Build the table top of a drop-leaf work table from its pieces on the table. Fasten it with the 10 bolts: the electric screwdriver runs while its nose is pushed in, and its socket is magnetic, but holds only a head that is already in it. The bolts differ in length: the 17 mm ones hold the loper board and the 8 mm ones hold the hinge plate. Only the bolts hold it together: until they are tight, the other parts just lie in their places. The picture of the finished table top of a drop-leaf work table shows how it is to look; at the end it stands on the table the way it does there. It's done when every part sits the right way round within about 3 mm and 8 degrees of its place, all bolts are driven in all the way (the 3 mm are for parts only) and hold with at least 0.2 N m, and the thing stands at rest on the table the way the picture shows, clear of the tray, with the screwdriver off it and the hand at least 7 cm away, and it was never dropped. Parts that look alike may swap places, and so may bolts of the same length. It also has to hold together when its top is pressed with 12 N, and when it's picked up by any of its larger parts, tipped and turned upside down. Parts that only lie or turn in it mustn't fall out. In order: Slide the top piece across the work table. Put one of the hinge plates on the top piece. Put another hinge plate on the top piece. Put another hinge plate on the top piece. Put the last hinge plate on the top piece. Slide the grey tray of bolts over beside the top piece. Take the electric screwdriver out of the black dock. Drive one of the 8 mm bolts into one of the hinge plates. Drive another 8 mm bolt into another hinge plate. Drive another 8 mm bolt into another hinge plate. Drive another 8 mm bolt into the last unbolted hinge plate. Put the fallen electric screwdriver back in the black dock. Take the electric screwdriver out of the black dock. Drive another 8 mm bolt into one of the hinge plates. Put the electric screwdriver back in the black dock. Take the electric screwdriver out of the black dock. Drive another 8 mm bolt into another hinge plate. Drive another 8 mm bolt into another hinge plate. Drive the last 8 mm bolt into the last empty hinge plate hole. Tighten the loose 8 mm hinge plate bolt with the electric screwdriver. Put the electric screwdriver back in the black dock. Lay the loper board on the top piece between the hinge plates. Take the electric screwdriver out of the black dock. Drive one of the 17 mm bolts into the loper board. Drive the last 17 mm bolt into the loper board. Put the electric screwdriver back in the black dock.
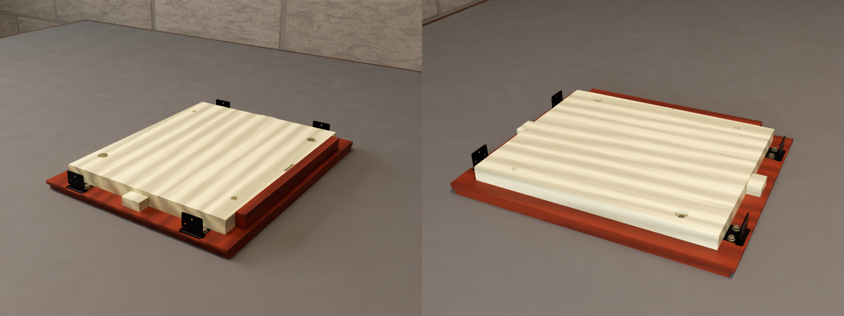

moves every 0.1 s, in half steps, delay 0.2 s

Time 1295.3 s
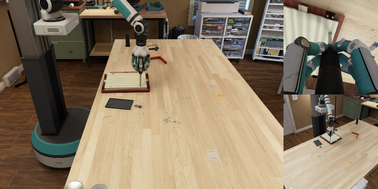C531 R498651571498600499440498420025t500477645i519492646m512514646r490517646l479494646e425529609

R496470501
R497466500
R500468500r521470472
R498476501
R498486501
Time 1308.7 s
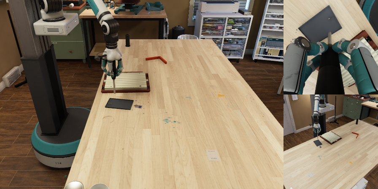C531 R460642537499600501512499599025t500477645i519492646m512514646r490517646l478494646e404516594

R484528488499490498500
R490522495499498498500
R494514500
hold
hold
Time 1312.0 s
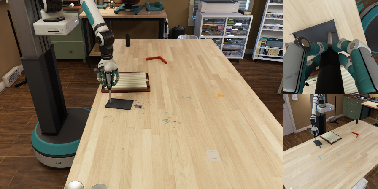C531 R454655530499600501486499599025t500477645i519492646m512514646r490517646l478494646e404524587

hold
R498500504500502500500
R504500505500522500500
R511498506500544500500
R514498507500554500500
R514498507500556500500
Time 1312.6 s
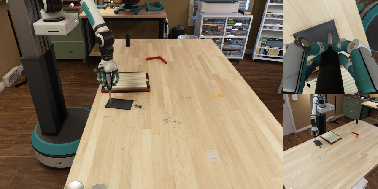C531 R454655530499600501492499600025t500477645i519492646m512514646r490517646l479494646e405525587

R512498505500556497500
R514500507500556497500
R512500508500556500500
R512498508500556500500
R514498507500556500500
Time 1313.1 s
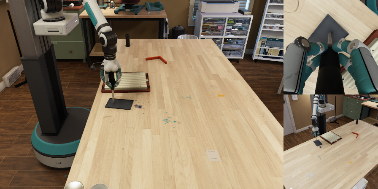C531 R458655531500600501543499590025t500477645i519492646m512514646r490516646l479494646e406526588

R515498505500556500500
R512498505500556500500
R512498505500556497500t500525485
R512498505500556497500
R514498507500556500500
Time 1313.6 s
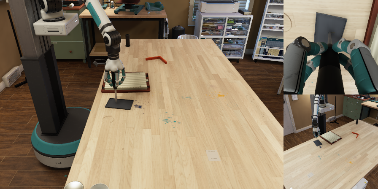C531 R462655532500600501583500555025t500477645i519492646m512514646r490516646l479494646e408527588

R514498507500556500500
R514498507500556500500l536511473
R514498507499556498500
R514500507499556498500
R512498505502556499500
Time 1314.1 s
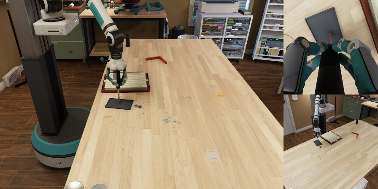C531 R467655534500600501600500505025t500477645i519492646m512514646r490516646l478494646e410528589

R511498506502556499500
R514498507499556498500
R514498507499556498500
R514498507500556500500
R512498505502554499500
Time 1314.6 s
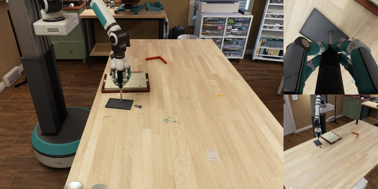C531 R470655535501600500589499454025t500477645i519492646m512514646r490516646l478494646e412529590

R514498507502550499500
R514498507500546500500
R514498507499532498500
R515498505499518498500
R517500507
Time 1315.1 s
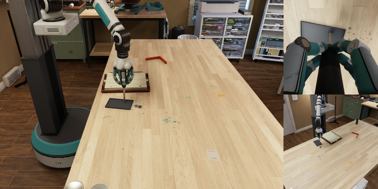C531 R474655536500600500559499420025t500477645i519492646m512514646r490516646l478494646e414531591

R515500508
R512500511
R508500512
R504498510502492499500
R500498506502482499500
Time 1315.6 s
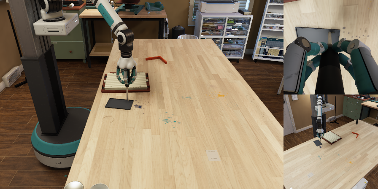C531 R479655538500600499549499413025t500477645i519492646m512514646r490517646l478494646e416533592

R498498501500474500500t500525484
R498498501500470500500
R498498501502480499500
R497496500502492499500
R497494500
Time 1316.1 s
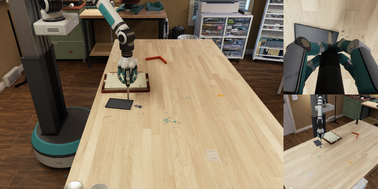C531 R480655539500600499561499421025t500477645i519492646m512514646r490516646l478494646e416533593

R498494501
R498492501
hold
R498490501
R497490503
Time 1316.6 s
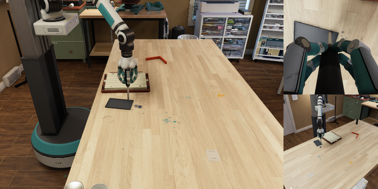C531 R480655538501600500566499425025t500477645i519492646m512514646r490516646l478494646e416532593

hold
R498494501
hold
Rm478470472
hold
hold
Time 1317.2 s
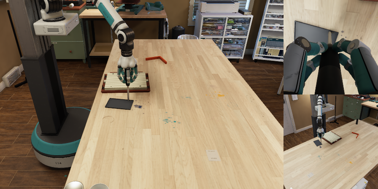C531 R480654538501600500566499425025t500477645i519492646m512514646r490516646l478494646e416532593

R496492501499502498500
R486484502501508492500m478471472l536510473
R472478501501514480500
R450484501504524468500
R439494500506532461500
R443502499507530462500
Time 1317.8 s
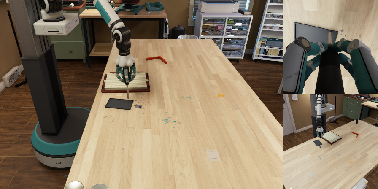C531 R477652538508600500562495421025t500477645i519492646m512514646r490517646l479494646e412526593

R452508500506524468500
R459512501508522472500
R462512502508520472500
R460512500510520472500
R459514501512520471500
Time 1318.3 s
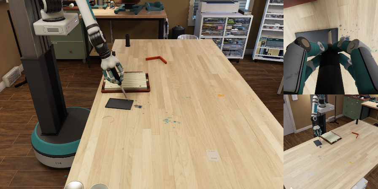C531 R465653538539592500536484408025t500477645i519492646m512514646r490516646l479494646e399517589

R456520501515522466500
R452528502520524459500
R448536501523526453500
R445544498526526448500
R448550498529522448500
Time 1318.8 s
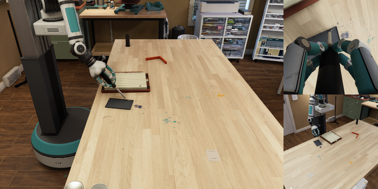C531 R454659538565576500512490401024t500477645i519492646m512514646r490516646l479494646e390521579

R457554500526518451500
R470548502518512460500
R480538504510506472500
R490522504502502485500
R495510504500500494500
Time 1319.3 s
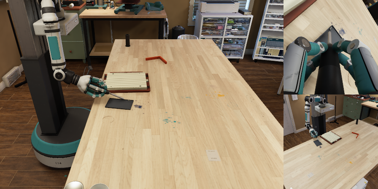C531 R443672537591541499494513401024t500477645i519492646m512514646r490516646l479494646e379547563

R498500501
hold
hold
hold
hold
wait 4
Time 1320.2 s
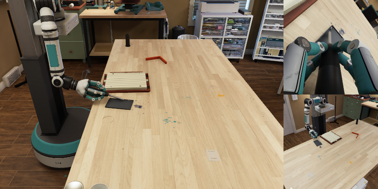C531 R442675538594534499494515401024t500477645i519492646m512514646r490516646l479494646e377554561

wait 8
R506498500l536509473
R513502499499500498500
R515506502
R514506507
R514500507
R511498506
R509498508
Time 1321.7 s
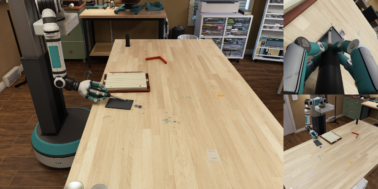C531 R445676538594534499494514401024t500477645i519492646m512514646r490516646l479494646e379556561

R508498506
R510498505
R510498502
R510498502m479470472
R508498503
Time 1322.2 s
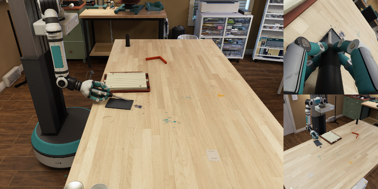C531 R448676538594533498493514401024t500477645i519493646m512514646r490516646l479494646e382556562

R507498502
R507498502
R507498502
R507498502
R505498503517506501500
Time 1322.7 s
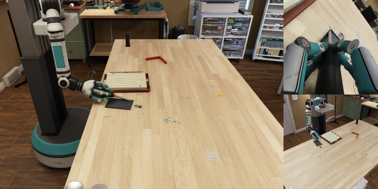C531 R451676538594533498493514401024t500477645i519492646m512514646r490516646l479494646e383556562

R504498505543514500500
R503498503557518501500
R500500503559520501500
R500500503561520500500
R500500503561520500500i464512471
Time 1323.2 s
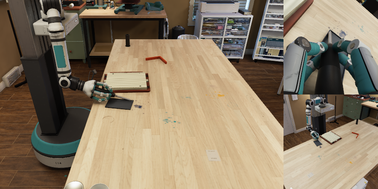C531 R451676538594534498484538409024t500477645i519492646m512514646r490516646l479494646e384556563

R501500504559520501500
R501500504559520501500
R501500504561520500500
R503498503561520500500
R504498505561520500500r520469472
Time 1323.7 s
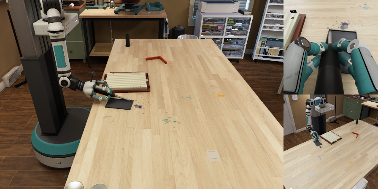C531 R451677538594534498471577443024t500477645i519492646m512514646r490516646l479495646e384556563

R502500506559520501500
R501500504559520501500
R503498503562520501500t500526484m478471473
R503496503562520501500l536508474
R504496505559520501500
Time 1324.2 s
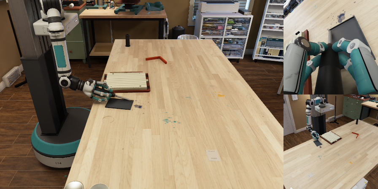C531 R451677538594535498465594504024t500477645i519492646m513514646r490516646l479494646e384556563

R504496505559520501500
R503496503559520501500
R503496503561520500500
R503496503561520500500
R503494503559520501500
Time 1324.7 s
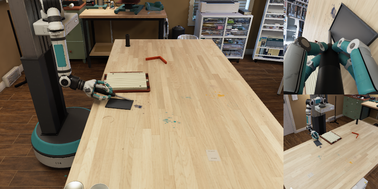C531 R451676539593535499472575560024t500477645i519492646m512514646r490516646l479494646e384555563

R504494505558520500500
R503496503543514500500
R501498502518504500500
R503498500
hold
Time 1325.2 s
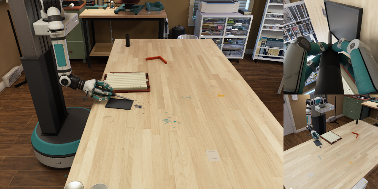C531 R452676539594535500486538592024t500477645i519492646m512514646r490516646l479494646e384555563

hold
hold
R501494502
R497488500
R493480498494496502500m477472472
R495474497482492510500t501526484
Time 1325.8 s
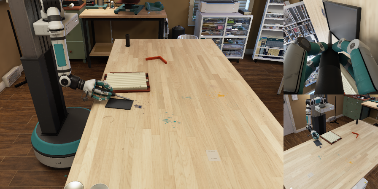C531 R452675539593536500487534593024t500477645i519492646m512514646r490516646l479494646e384555563

R499468496470486518500t501526484l536507473
R504464499460480524500t501526484m478471473
R507462499453474528500t501526484
R513460499451470529500t501526484
R516462500453468531500t501526484
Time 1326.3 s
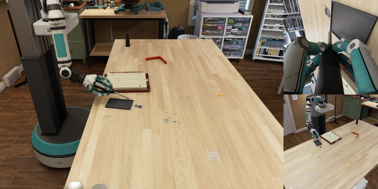C531 R451669538588547501473549583024t500477645i519492646m512514646r490516646l479494646e385543566

R517464501454466529500t501526484
R518466500457462530500t501526484
R520468499460460530500t501526484
R520468499463458530500t501526484
R521470500465456530500t501526484
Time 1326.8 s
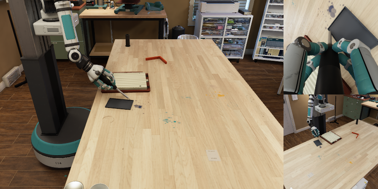C531 R455661538572570500436565541024t500477645i519492646m512514646r490516646l479494646e390525576

R524472500467456529500t501526484
R527474500470454529500t501526484l537508473
R525476502474454528500t501526484r520469472
R524478500477454528500t501526484
R524480500478454527500t501526484
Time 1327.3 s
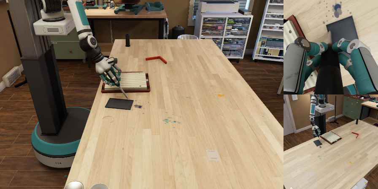C531 R462654537547588500413546484024t500477645i519492646m512514646r490516646l479494646e396518586

R528480502480450528500t501526484
R530484503484446530500t501526484
R531486502487446530500t501526484
R530488501489446530500t501526484
R527488500492450528500t501526484
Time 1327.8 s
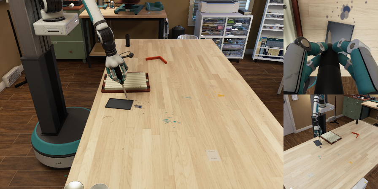C531 R470651537522598500423517438024t500477645i519492646m512514646r490516646l479494646e404519591

R523492502496460522500t501526484
R517494501498470515500
R510494502498480510500
hold
R500496503
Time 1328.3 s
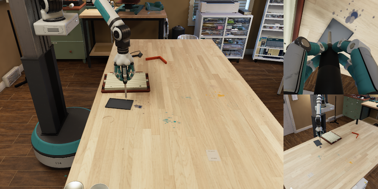C531 R476649536501600499450500413024t500477645i519492646m512514646r490516646l479494646e412527593

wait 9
Rr519469472
hold
hold
hold
hold
hold
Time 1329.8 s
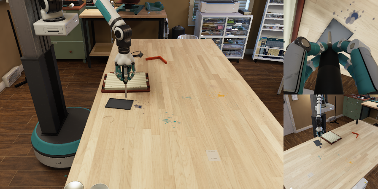C531 R476649536500600499452499412024t500477645i519492646m512514646r490516646l479494646e413528593

hold
hold
hold
hold
Rm479472474
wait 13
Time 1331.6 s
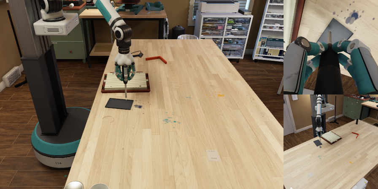C531 R476649536500600499452499412024t500477645i519492646m512514646r490516646l479494646e413528593

Rt501526483
Rt501526483
Rt501526483
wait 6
Rr519470473
hold
hold
Ri463511470
hold
Rm480472474
hold
hold
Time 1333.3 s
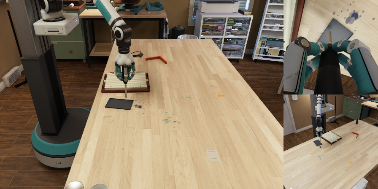C531 R476649536500600499452499412024t500477645i519492646m512514646r490516646l479494646e413528593

hold
hold
hold
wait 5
Rl537507473
hold
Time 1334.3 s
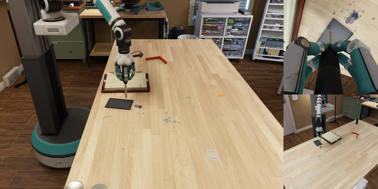C531 R476649536500600499452499412024t500477645i519492646m512514646r490516646l479494646e413528593

hold
hold
hold
hold
hold
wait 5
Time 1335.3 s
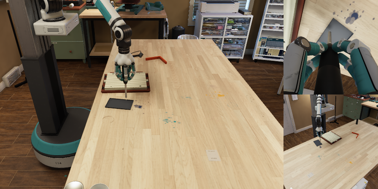C531 R476649536500600499452499412024t500477645i519492646m512514646r490516646l479494646e413528593

R498494504
R495482512500498500500m479472475
R490466522500496500500i464512470
R484458546500490500500
R475458572500482500500
R468470589500474500500
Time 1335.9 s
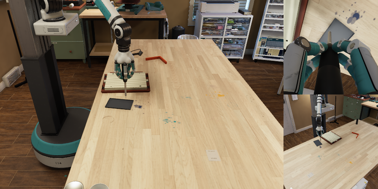C531 R475646539500600499453499412024t500477645i519492646m512514646r490516646l479494646e412524594

R467484596501468502500
R466494598501466502500
R466494598501468502500
R465492600501468502500
R464492598500466500500
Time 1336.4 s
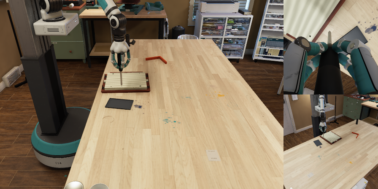C531 R468641562500600499477499403024t500477645i519492646m512514646r490516646l479494646e407508607

R465494597500466500500
R466494598501466502500m480472475
R468494600501466502500
R466496598501468502500
R467496593501470502500l537507472
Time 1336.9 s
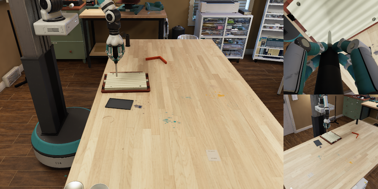C531 R459640589500600498508498400024t500477645i519492646m512514646r490516646l479494646e402498620

R469494586503472500500
R476498566503476500500
R484506543501484502500
R492510521500492500500
R495512507
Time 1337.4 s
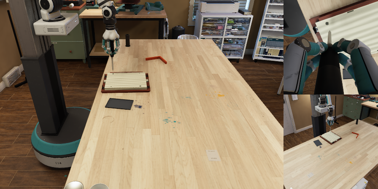C531 R451639611500600499534499406024t500477645i519492646m512513646r490516646l479494646e397492631

R497506500
hold
hold
hold
hold
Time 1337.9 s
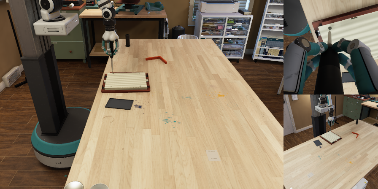C531 R450642615500600498539499408024t500477645i519492646m512513646r490516646l479494646e398493632

hold
hold
Rr518469473
hold
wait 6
Rm479473475
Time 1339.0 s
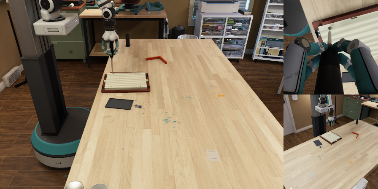C531 R450642615500600499539499408024t500477645i519492646m512513646r490516646l479494646e398493632

hold
hold
Rr519470473
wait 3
Ri463511470
Rm480473475l537508472
hold
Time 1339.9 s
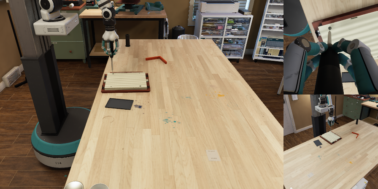C531 R450642615500600499539499408024t500477645i519492646m512514646r490516646l479494646e398493632

hold
hold
hold
hold
hold
hold
